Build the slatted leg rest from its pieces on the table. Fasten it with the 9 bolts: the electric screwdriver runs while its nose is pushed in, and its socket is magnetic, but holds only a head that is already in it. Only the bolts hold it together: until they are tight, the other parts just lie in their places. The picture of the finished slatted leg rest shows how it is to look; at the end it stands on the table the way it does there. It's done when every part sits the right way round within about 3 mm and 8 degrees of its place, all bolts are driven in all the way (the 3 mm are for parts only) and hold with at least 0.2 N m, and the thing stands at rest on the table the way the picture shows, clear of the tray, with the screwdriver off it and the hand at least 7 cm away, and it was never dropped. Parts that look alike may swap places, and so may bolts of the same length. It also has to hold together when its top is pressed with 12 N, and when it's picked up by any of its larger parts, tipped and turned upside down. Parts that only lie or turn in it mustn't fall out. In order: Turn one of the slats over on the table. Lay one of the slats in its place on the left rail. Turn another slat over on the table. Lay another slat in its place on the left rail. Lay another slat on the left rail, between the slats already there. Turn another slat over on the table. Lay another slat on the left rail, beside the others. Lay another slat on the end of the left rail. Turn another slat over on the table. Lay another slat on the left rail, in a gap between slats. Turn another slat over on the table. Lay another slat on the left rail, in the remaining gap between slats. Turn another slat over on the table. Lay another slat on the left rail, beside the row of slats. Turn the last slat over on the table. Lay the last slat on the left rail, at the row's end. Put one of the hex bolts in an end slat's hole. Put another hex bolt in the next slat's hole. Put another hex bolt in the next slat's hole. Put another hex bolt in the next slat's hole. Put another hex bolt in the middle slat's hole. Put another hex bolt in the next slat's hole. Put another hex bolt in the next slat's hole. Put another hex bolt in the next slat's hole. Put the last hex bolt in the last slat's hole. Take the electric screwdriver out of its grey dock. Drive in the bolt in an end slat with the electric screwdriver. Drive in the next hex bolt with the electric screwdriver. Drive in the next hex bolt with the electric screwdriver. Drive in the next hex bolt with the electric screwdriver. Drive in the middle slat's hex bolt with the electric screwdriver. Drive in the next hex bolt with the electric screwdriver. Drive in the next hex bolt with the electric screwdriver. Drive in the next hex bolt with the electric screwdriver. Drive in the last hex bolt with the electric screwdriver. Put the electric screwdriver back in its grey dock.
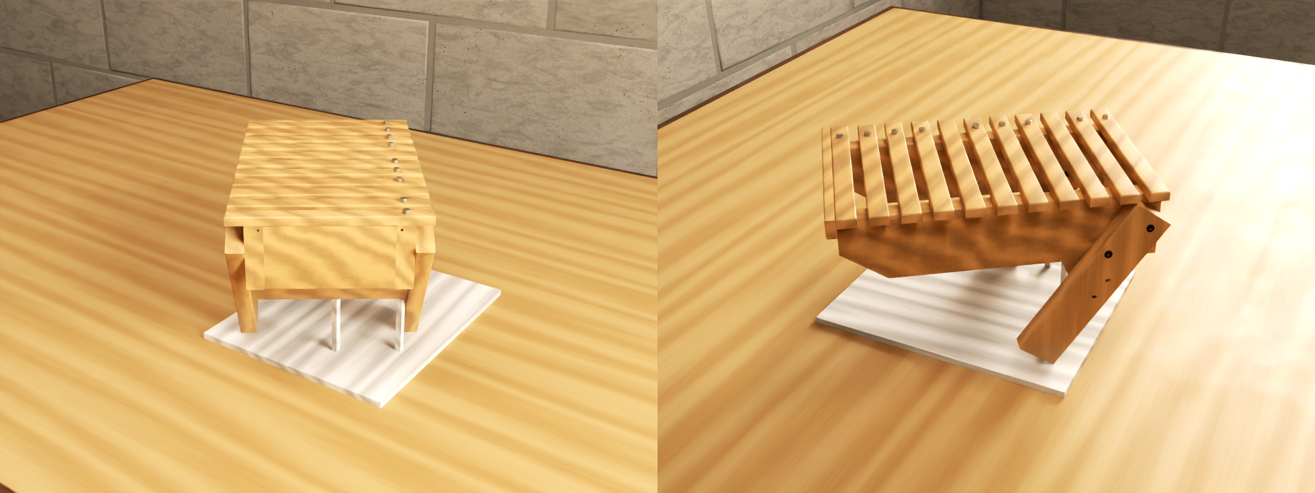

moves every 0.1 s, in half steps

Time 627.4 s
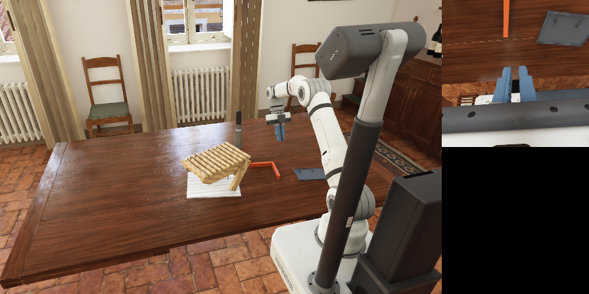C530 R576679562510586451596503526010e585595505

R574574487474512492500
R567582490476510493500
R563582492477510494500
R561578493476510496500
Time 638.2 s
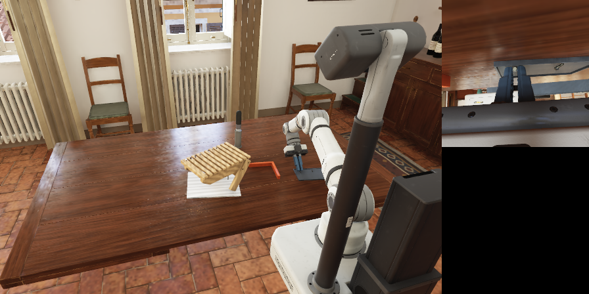C530 R601719558510564424599502515006e597633524

R500484500
R497468501503498499500
R486448503509496501500
R471432504515494503500
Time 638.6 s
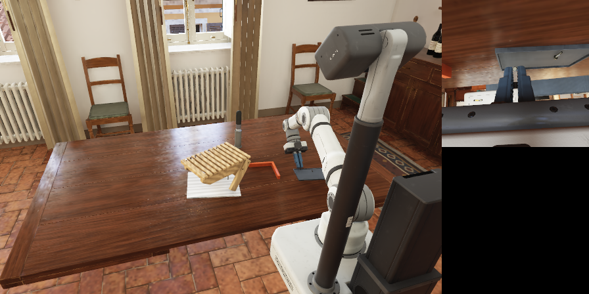C530 R600713559510566426599502516006e596626522

R453418509519492503500
R442414514524490504500
R437416518527490506500
R437418518527490506500
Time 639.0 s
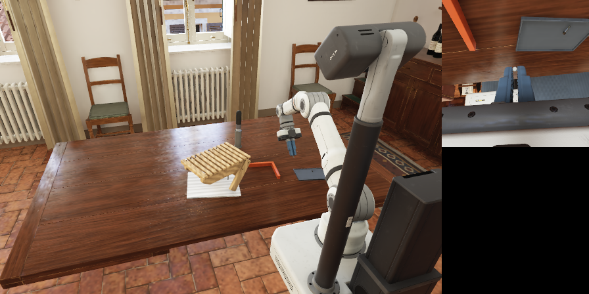C530 R589696562513578439597502523006e590608514

R435420514529490507500
R432426512530488509500
R428436510532488510500
R425452507532488510500
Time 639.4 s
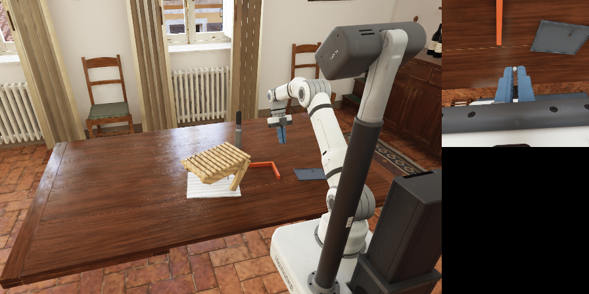C530 R574680564512590459595502532006e584593503

R420470504534488511500
R420482501533486512500
R418492500532486514500
R415498501532488514500
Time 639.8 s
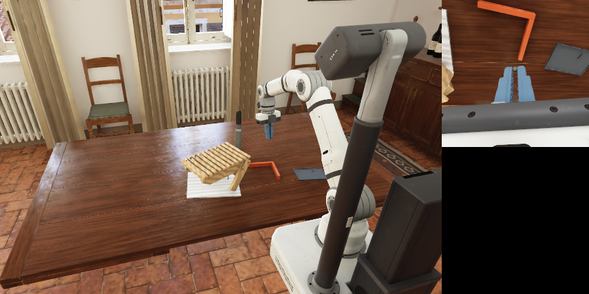C530 R557676565507598482591501541006e579583493

R413498499533488515500
R416494496533486515500
R418494493532486517500
R417494490529486517500
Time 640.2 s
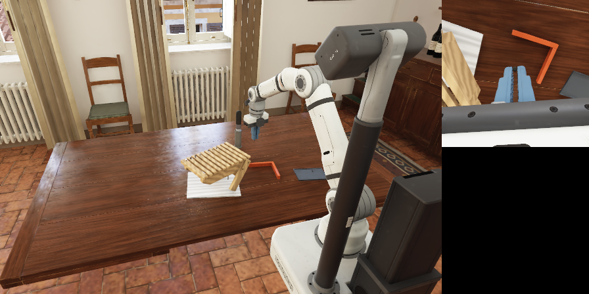C530 R539675565497600506587500550006e575576483

R415492486529488517500
R416488482531488519500
R416486477530486520500
R419484477527486521500
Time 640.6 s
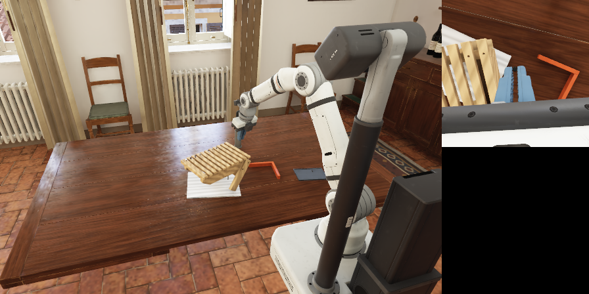C530 R521673561482595527582499558006e572571474

R424482480525486520500
R433488481522488517500
R452508485517492514500
R472526491512496508500
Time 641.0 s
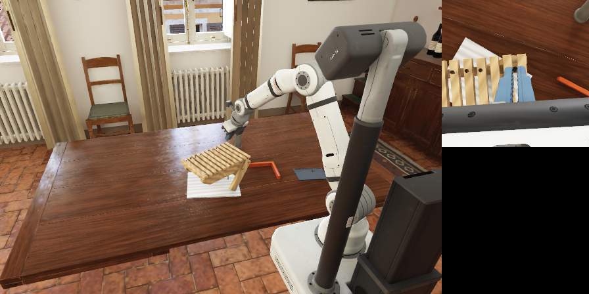C530 R507671557468586539577499564006e570569469

R487528498505498503500
R496518499
R500508500
hold
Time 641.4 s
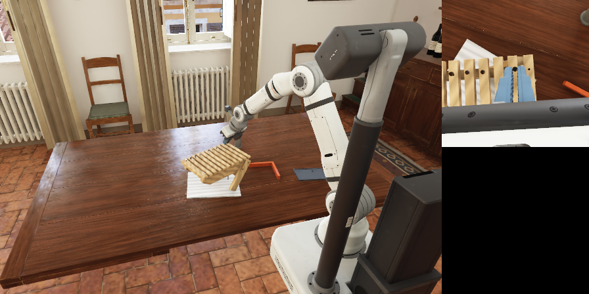C530 R505676557466585541576499565006e568570470

hold
hold
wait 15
R498502499499500502500
R497502498
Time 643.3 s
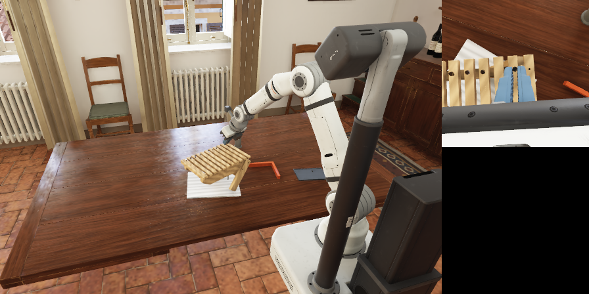C530 R505676557466585541576500565006e568570470

R497502501496500502500
R498502499
R498500499499500502500
hold
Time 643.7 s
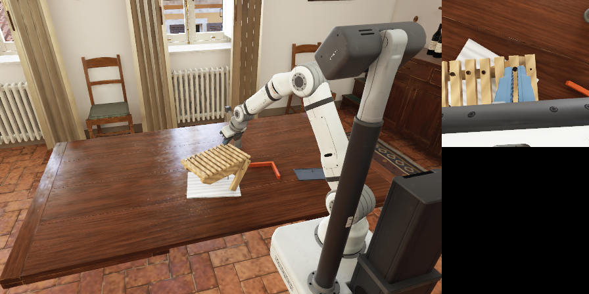C530 R505676557465585539576501565006e568571471

hold
hold
hold
R500500500
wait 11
R500502500
hold
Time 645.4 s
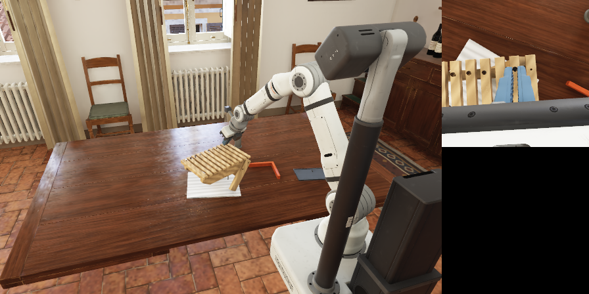C530 R505677557465585540576501565006e568571471

R500502500
hold
R500502500
R498502499
R498502499
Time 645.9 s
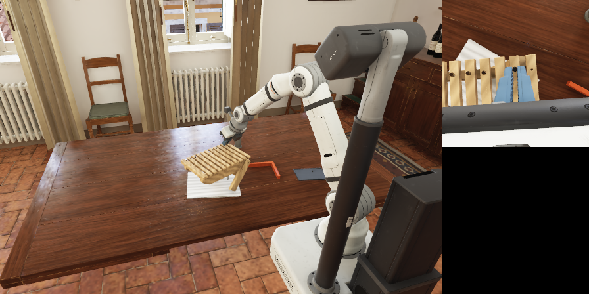C530 R504677557465585539576501565006e568571471

hold
R500502500
hold
R500504500
hold
R500502500
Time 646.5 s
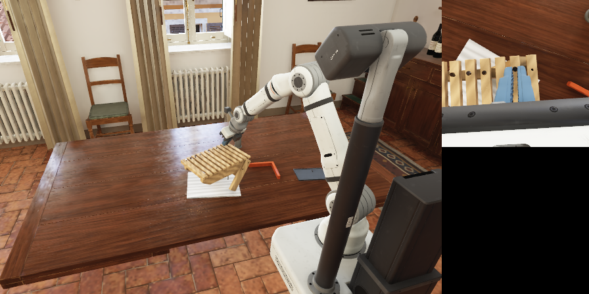C530 R504677557465585540576501565006e568571471

hold
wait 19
R500500500
R501498498
R501496498
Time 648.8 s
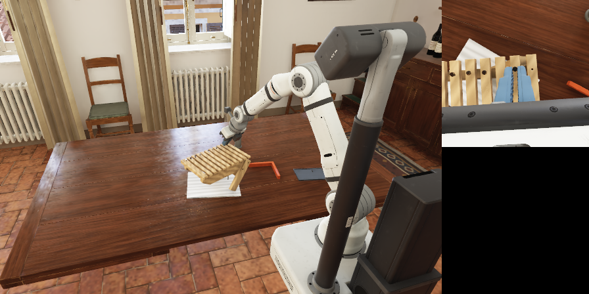C530 R504677557465585539576501565006e568571471

hold
hold
R500498500
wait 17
R500500500
R500502500
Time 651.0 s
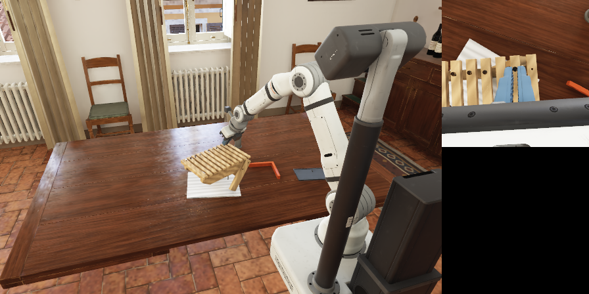C530 R504677556465585539576501565006e568571471

hold
R500502500
R500502500
R500502500
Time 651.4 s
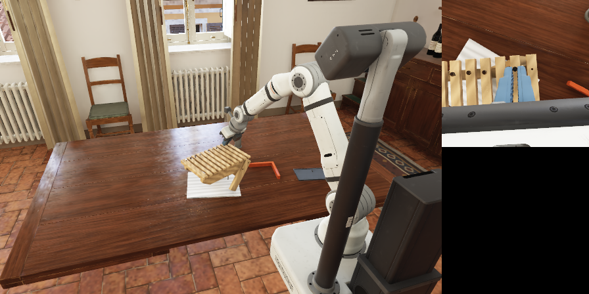C530 R504677557465585540576501565006e568571471

R501502498
R501502498
R500502500
R500502500
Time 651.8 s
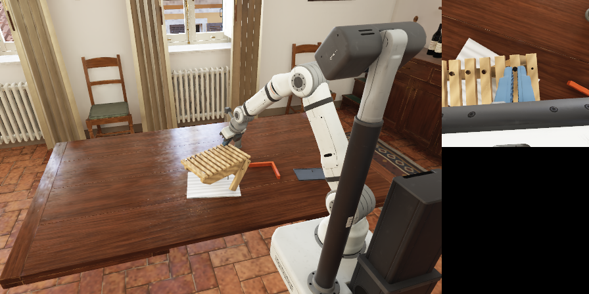C530 R504678556465585539576501565006e568571471

R500502500
hold
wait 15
R500500500
R500502500
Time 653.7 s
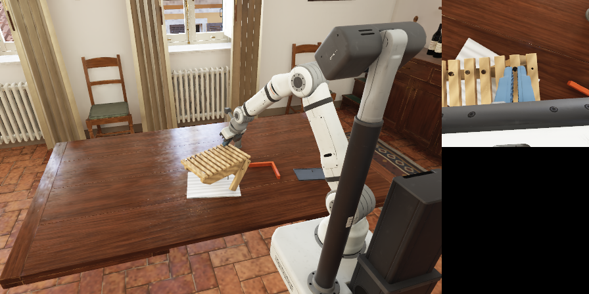C530 R504678556465585540576501565006e568571471

hold
R500502500
hold
R500502500
hold
